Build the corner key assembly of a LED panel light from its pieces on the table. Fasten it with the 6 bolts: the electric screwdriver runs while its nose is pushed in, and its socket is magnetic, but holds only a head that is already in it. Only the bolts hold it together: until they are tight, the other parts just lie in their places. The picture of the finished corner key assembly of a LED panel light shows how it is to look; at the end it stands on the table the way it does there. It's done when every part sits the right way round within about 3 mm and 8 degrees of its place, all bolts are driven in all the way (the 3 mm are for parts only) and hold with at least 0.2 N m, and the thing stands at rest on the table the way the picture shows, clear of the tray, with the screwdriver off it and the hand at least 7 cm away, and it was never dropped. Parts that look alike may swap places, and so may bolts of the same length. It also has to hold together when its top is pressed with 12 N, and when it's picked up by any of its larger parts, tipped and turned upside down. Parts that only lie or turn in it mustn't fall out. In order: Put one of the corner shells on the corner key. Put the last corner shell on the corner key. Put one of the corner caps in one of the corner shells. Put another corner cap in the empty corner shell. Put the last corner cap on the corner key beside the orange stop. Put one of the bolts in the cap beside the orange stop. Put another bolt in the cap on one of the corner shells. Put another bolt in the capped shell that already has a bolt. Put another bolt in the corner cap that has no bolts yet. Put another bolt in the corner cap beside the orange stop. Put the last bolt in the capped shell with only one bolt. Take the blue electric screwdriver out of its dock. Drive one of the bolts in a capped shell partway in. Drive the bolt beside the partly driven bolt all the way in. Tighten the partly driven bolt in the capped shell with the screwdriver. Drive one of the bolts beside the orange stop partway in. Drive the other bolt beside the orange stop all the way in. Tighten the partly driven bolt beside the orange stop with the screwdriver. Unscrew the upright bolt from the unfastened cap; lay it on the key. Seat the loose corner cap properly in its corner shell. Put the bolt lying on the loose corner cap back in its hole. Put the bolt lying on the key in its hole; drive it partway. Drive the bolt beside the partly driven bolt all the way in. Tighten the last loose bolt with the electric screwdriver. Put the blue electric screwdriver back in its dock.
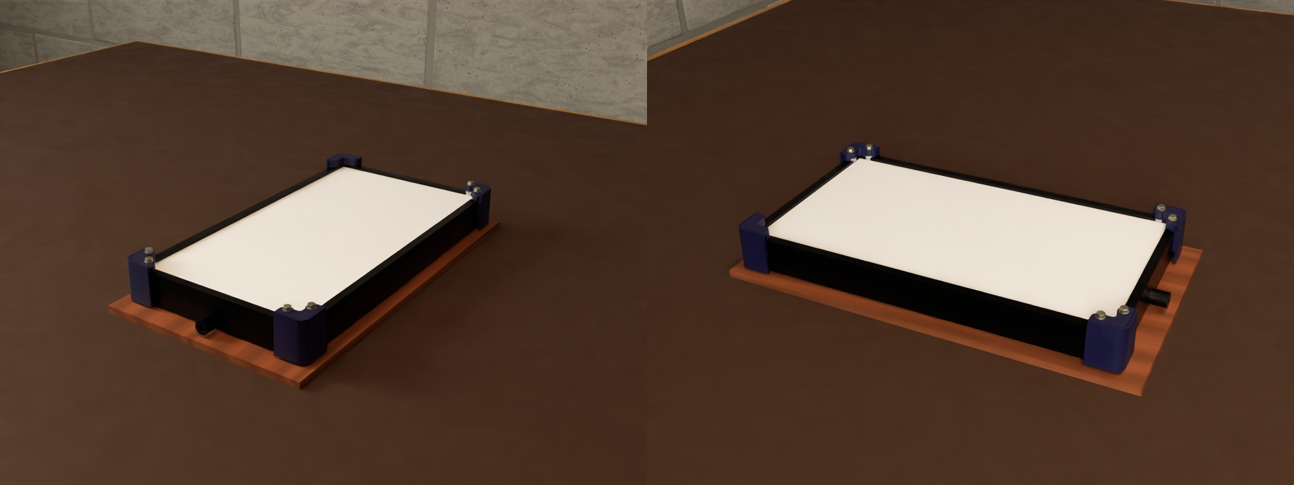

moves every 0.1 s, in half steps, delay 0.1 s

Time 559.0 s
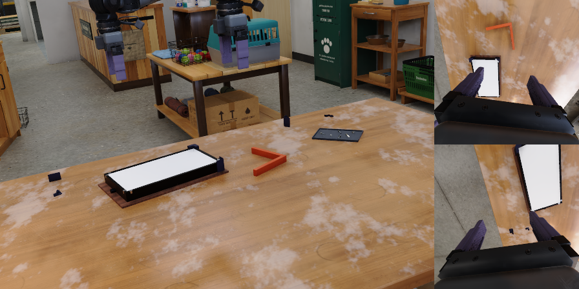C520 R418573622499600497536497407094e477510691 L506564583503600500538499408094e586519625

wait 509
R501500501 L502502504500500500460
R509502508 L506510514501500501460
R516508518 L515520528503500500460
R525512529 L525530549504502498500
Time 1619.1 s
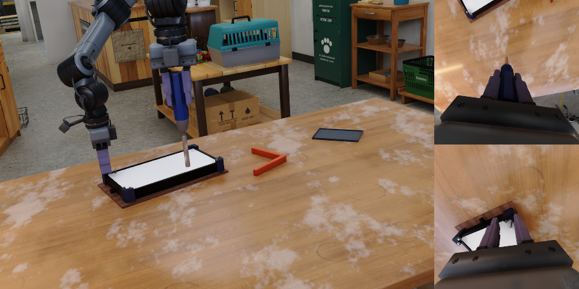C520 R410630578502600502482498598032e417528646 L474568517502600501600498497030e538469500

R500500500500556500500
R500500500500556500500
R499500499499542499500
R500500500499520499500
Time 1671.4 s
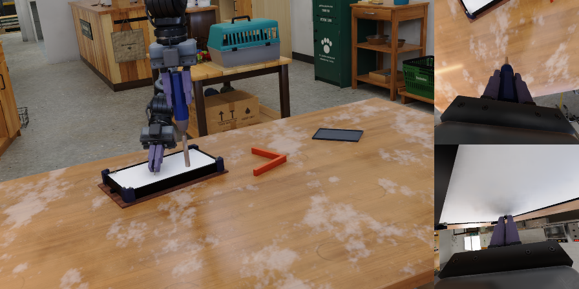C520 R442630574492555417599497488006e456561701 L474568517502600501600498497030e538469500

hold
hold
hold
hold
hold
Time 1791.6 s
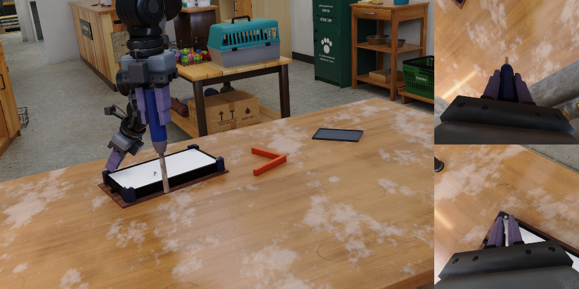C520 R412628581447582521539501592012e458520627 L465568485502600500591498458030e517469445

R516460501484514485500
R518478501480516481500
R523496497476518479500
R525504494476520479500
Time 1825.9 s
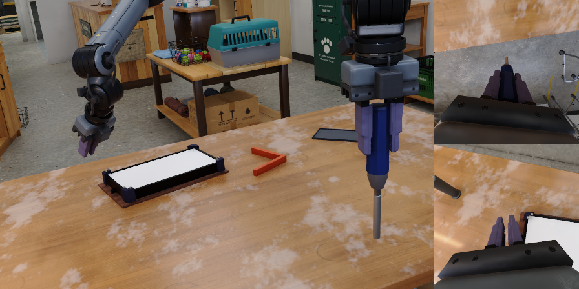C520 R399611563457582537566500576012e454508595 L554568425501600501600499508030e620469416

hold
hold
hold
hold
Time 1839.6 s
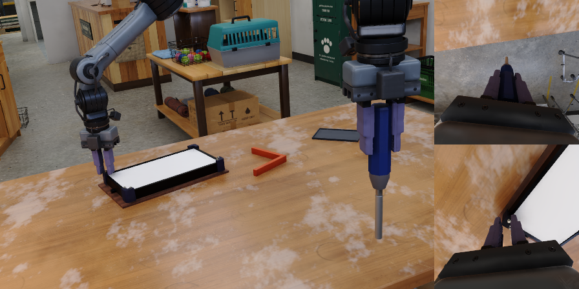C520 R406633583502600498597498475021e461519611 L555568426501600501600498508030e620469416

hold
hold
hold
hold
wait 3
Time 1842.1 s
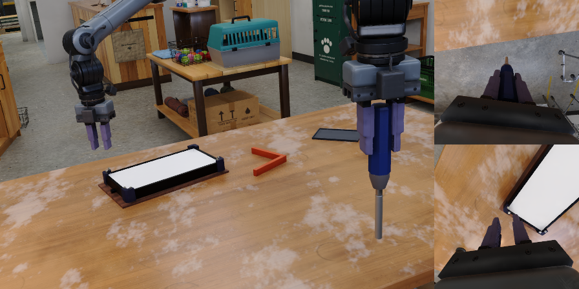C520 R407613582502600497597497475028e459508623 L555568426501600501600498508030e620469417

R500500500
hold
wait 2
B502496493
B507488481
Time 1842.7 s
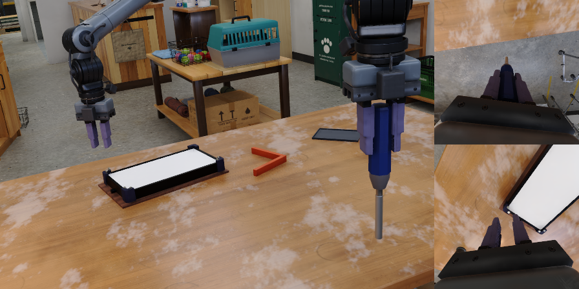C520 R407613583502600497597497475028e459508624 L554568426502600501600498507030e619469417

B513479467
B517470454
B520463443
B523458436
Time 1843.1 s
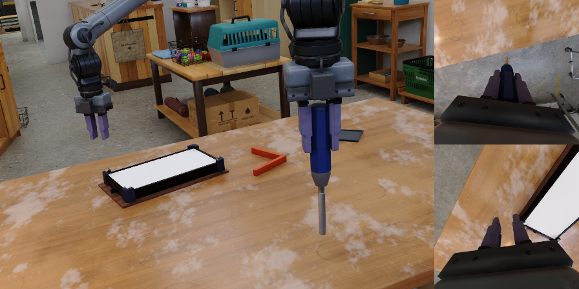C520 R399613612502600497592497462028e456508646 L524568436502600501600498494030e587469418

B524454431
B525453428
B524454428
B523456433
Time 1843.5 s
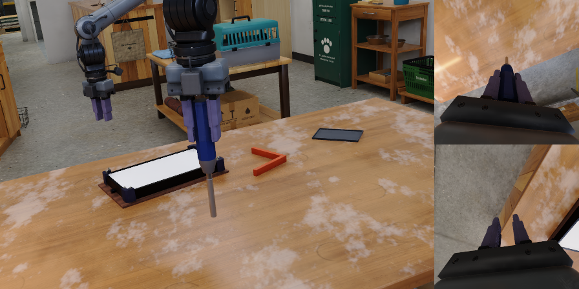C520 R395613661501600497582497443028e458508681 L479568462502600501596498472030e536469430

B521461440
B518467449
B514475461
B509484474
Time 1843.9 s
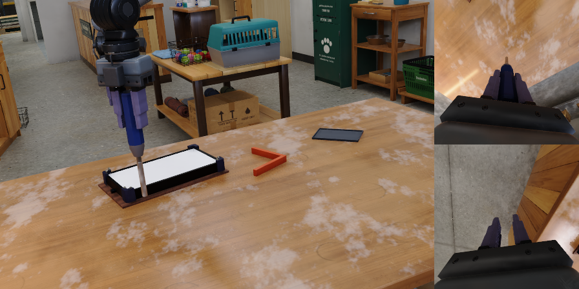C520 R398613694500600497573497431028e463508702 L452568485502600500591498458030e507469443

B504493488
hold
hold
hold
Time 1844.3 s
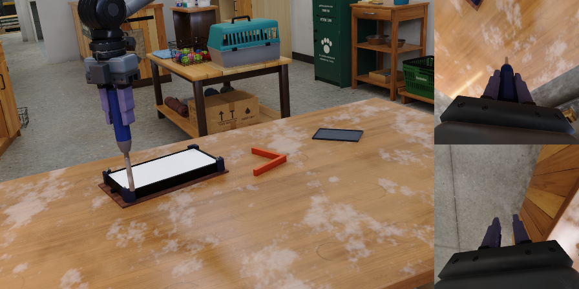C520 R400613700501600496570497429028e465508709 L447568490502600500589498455030e497469449

hold
hold
hold
hold
hold
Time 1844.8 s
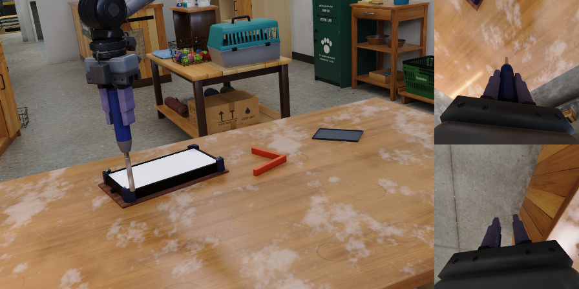C520 R400613701500600496570497429028e465508709 L447568490502600500589498455030e497469449

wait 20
R500500497500500500497 L499498501
R504502484499494501500 L496500510500498500500
R509504467497488503500 L489502523
R513506443497482506500 L484504540500496500500
R515506423496476507500 L480508556500492500500
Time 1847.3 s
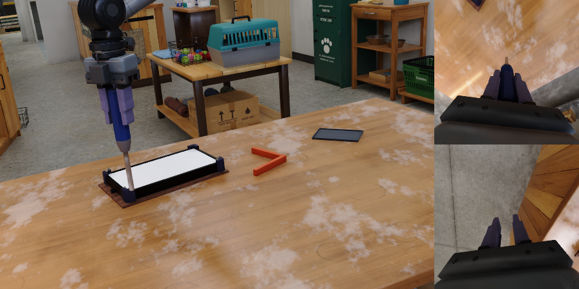C520 R401614695499600495575498434028e467508710 L445569494502600500590498457030e492469451

R522506408493470507500 L475510567500490500500
R525506402493468507500 L470512574500490500500
R528508399492468509497 L466514578501490501500
R529510395489468509500 L465514577501490501500e435504557
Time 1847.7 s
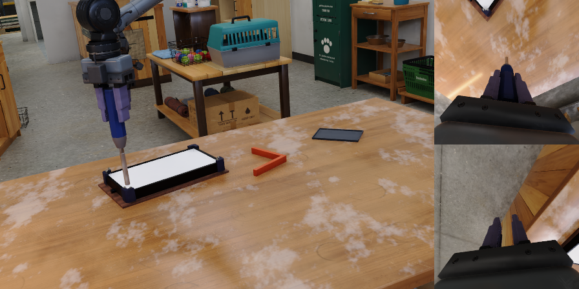C520 R406615674495599490588500452022e469510711 L439571509502600500593498463030e478471461

R532510395489468509497 L463510576500488500500
R529510395489470509500e494514489 L462506577500488500500
R528508396489470509497 L466506578501490501500
R528506396489470509500 L469508578501490501500
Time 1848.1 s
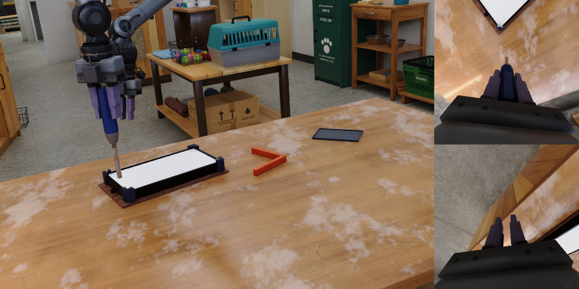C520 R413617651492598481597503474016e468514708 L431574526502600501596498472030e465472474

R530508399487472507497 L470510577500490500500
R528508402486474509500 L469514578500490500500
R526508400486474509497 L468514580500490500500
R528508396485474510500 L469514581500490500500
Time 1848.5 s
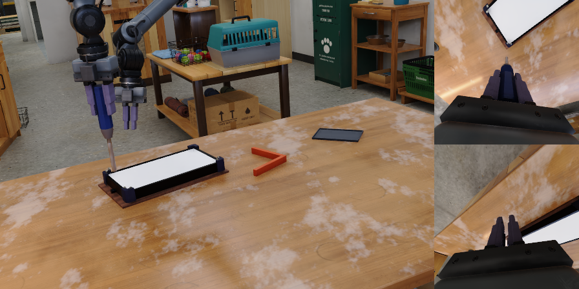C520 R418619631491595471599507493013e467518704 L425577542502600501598499478030e457475486

R530508393485474510497e489526468 L468514580501490501500
R533506396483476509500 L468514580501490501500
R532504397483478509497 L466514581500490500500
R536510402485478507500 L465514583499490501500
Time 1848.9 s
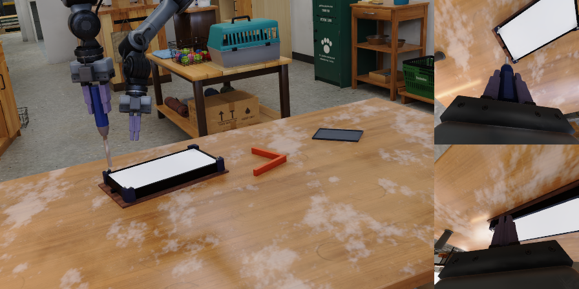C520 R426620604491590457598516513000e464526695 L417581562502600501599498487030e449481508

R533518407485480507500 L469514578499490501500
R527528417485484507500 L473514568501490501500
R516538449490490504500 L483518547501494501500
R504540479e499516475 L491522524
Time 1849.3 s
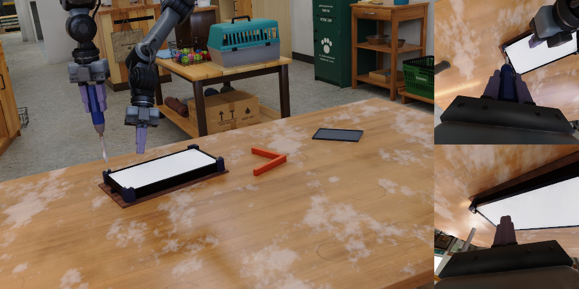C520 R432624587493585448595522524000e464533688 L412584577502600501600498494030e448485522

R498532496 L495520509500498500500
R499520501 L497514500
R501512501 L499510499
R501508501 L497506500
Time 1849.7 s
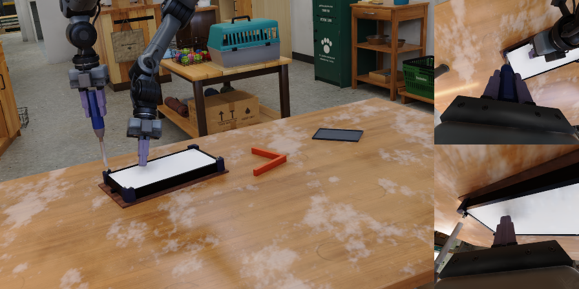C520 R433631584494584446594523525000e465536684 L410589580502600501600498496030e448488527

R500506503 L497502500
L500500500
hold
hold
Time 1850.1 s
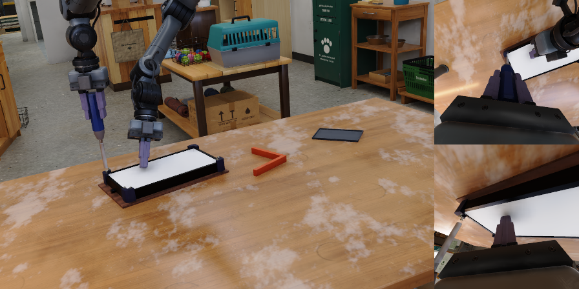C520 R433632584494584446594523525000e465536684 L410590580502600501600498495030e448489528

hold
hold
hold
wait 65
L497500500
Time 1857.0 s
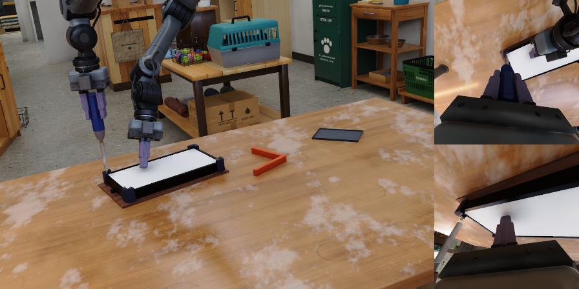C520 R433632584494584446594523525000e465536684 L410590580502600501600498495030e448489527

L497502500
L500506500
L500506500
hold
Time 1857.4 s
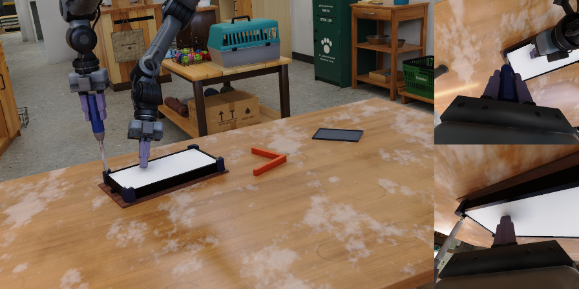C520 R433632584494584446594523525000e465536684 L410591580502600501600498495030e448489528

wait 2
L500500500
hold
L500500500
L499500501
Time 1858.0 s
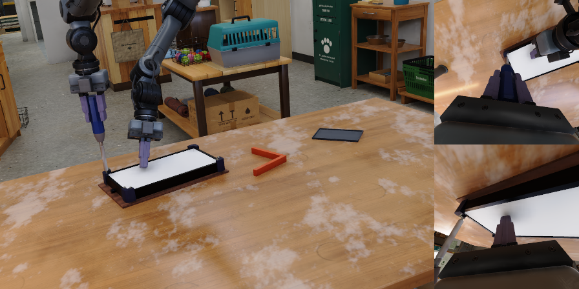C520 R433632584494584446594523525000e465536684 L410592580502600501600498495030e448490528

hold
hold
hold
hold
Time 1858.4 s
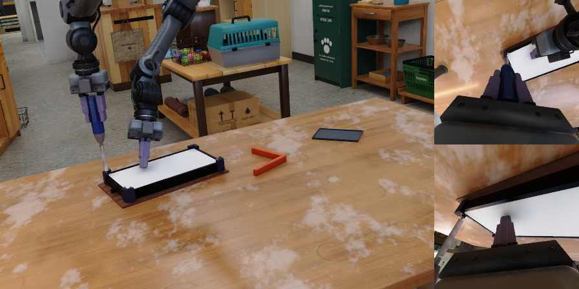C520 R433632584494584446594523525000e465536684 L410592580502600501600498495030e448490528

L499498499
hold
hold
hold
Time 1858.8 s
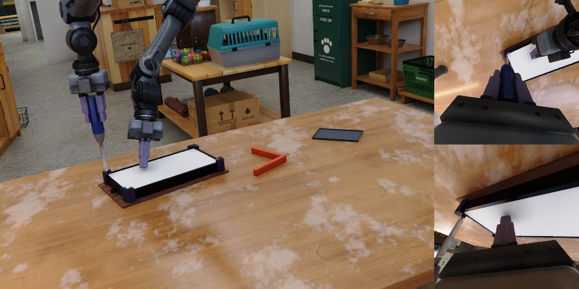C520 R433632584494584446594523525000e465536684 L410592580502600501600498495030e448490528

hold
hold
hold
hold
